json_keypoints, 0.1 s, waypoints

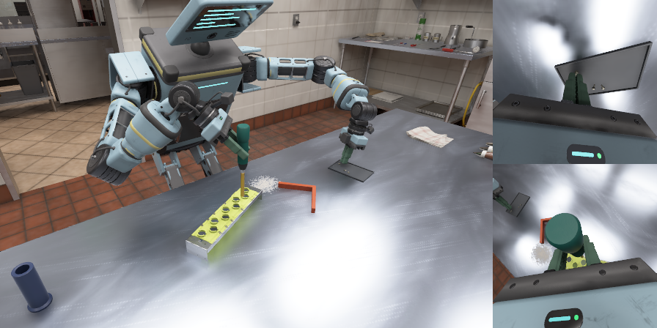R 572 -125 238, 48 53 -70, 74 -68 0, 29. L 541 399 24, -8 -19 -98, 93 -36 -1, 2. Base. Camera 1145 -542 601, -70 52 -49, 60 80 0
{"right": {"points": [514.2, -188.5, 321.9, 553.8, -108.7, 237.9, 589.9, -141.8, 237.7]}, "left": {"points": [550.5, 422.4, 141.3, 551.1, 395.5, 23.9, 530.9, 403.2, 24.0]}, "base": [0.0, 0.0, 0.000]}

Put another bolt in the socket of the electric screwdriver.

{"right": {"points": [469.2, -128.8, 322.2, 535.3, -78.2, 235.2, 545.5, -95.4, 235.2]}, "left": {"points": [535.4, 397.5, 174.3, 542.2, 361.8, 59.5, 525.2, 372.1, 57.0]}, "base": [0.0, -0.3, 0.000]}
